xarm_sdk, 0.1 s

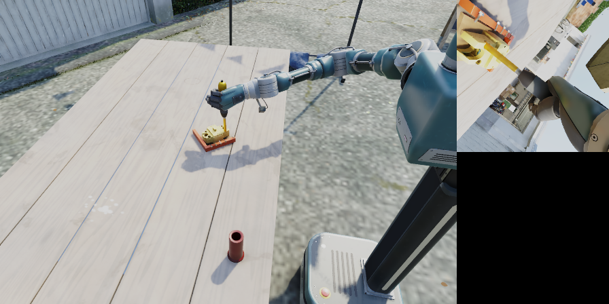R 685 -230 933, 93 -34 -12, 32 93 -17, 0, tips 13 46 122, 17 53 124, 6 40 74, -10 40 72, -23 38 69. Base. Camera 422 677 1538, 15 -71 -69, -98 -20 -1
arm.set_servo_cartesian([685.3, -230.2, 932.5, -125.6, 77.7, -145.2])
arm.set_gripper_position(0)
arm.move_thumb(12.7, 46.1, 121.7)
arm.move_index(16.8, 53.2, 124.3)
arm.move_middle(6.2, 40.3, 73.6)
arm.move_ring(-10.2, 39.6, 71.6)
arm.move_little(-23.2, 37.6, 68.8)
base.move(0.0, 0.0, 0.0)

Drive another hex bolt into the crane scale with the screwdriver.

arm.set_servo_cartesian([684.0, -229.8, 922.5, -121.6, 77.8, -141.4])
arm.set_gripper_position(2)
arm.move_thumb(18.9, 72.9, 106.8)
arm.move_index(22.9, 24.9, 107.7)
arm.move_middle(6.9, 41.1, 69.6)
arm.move_ring(-10.4, 40.1, 66.8)
arm.move_little(-20.9, 39.2, 59.7)
